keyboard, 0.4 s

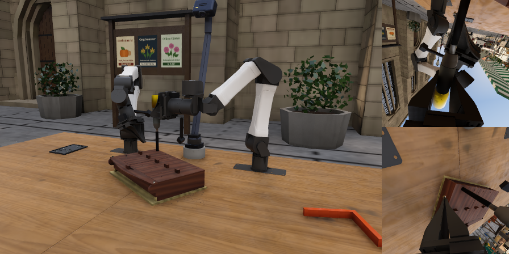R -193 270 1097, 37 88 -30, 84 -45 -31, 2. L -136 159 1059, -79 0 61, -61 1 -79, 29. Camera 368, 0 19 98, 100 -1 0

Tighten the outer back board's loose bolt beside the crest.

R> x1 L> r10 k1 j2 x5
